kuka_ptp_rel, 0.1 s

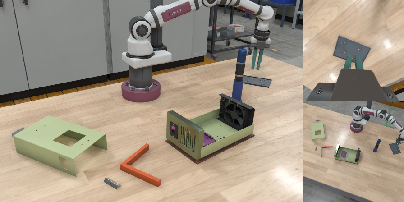R joints -74 63 49 -21 81 90, 147 528 79, -4 0 -100, -64 -77 3, 11. Camera 1120 -579 583, -78 44 -44, 49 87 0

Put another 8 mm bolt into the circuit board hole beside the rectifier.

PTP_REL {A1 -0.93, A2 1.58, A3 -1.40, A4 0.18, A5 -0.72, A6 -0.91}
